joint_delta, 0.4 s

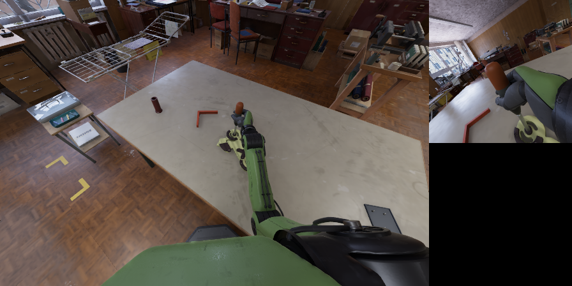R joints 11 2 102 -39 70, 648 -148 912, 72 54 -43, 65 -75 14, 3, tips 16 44 123, 24 64 123, 6 61 123, -10 44 56. Torso joints 666. Base. Head -5 54. Camera 120 -6 1412, 59 -5 -81, -9 -100 0

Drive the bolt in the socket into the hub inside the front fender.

R499500485509505497t498517492i499493498m499487492r500500500 B500500500
